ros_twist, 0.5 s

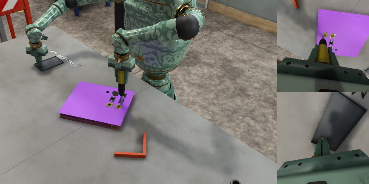R 512 -477 15, 0 0 -100, -59 81 0, 2. L 420 141 190, 0 0 -100, 40 -91 0, 30. Base. Camera 1139 922 972, -57 -53 -63, -71 71 4

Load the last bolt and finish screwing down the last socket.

right_twist: {linear: {x: 0.000, y: 0.000, z: 0.000}, angular: {x: 0.00, y: 0.00, z: 0.00}}
right_gripper: {position: 0.000}
left_twist: {linear: {x: 0.000, y: 0.000, z: -0.002}, angular: {x: 0.00, y: 0.00, z: 0.00}}
left_gripper: {position: 0.020}
cmd_vel: {linear: {x: 0.000, y: 0.000}, angular: {z: 0.000}}
